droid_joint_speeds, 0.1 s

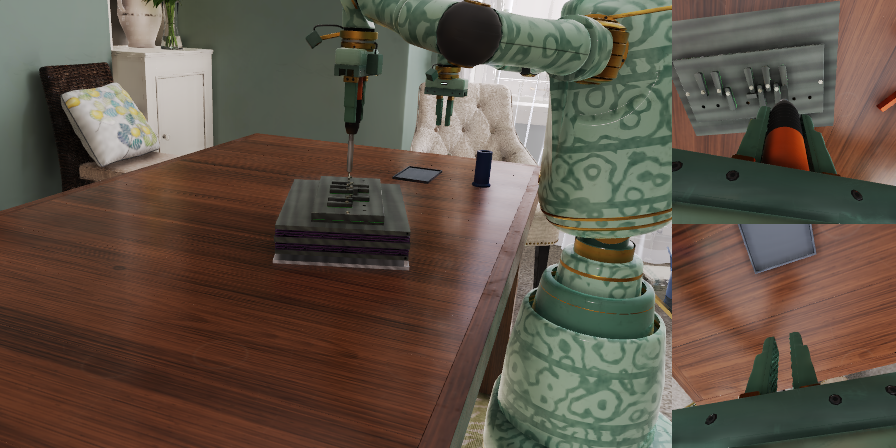R joints 77 63 -64 118 124 -122 9, 450 -302 131, 0 0 -100, 100 -9 0, 14. L joints 108 62 -85 105 138 -124 87, 495 336 222, 1 2 -100, 0 -100 -2, 30. Torso joints 241. Base. Camera 107 1447 391, 33 -89 -31, -93 -36 4

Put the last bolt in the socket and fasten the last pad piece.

[0.00, -0.01, 0.00, -0.01, 0.00, 0.00, 0.00, 0.87, -0.03, 0.00, 0.00, -0.01, -0.04, 0.03, -0.03, 1.00, 0.000, 0.000, 0.000, 0.00]
